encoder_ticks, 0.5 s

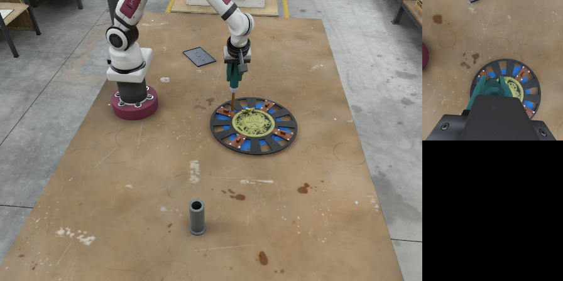R joints 13 26 105 4 69 -144, 367 -4 917, -5 35 -94, 99 14 0, 28. Camera 385 -996 1563, -7 72 -69, 100 10 0
2199,2344,3245,2092,2831,409,28

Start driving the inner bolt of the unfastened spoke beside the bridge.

2196,2352,3250,2097,2816,411,0
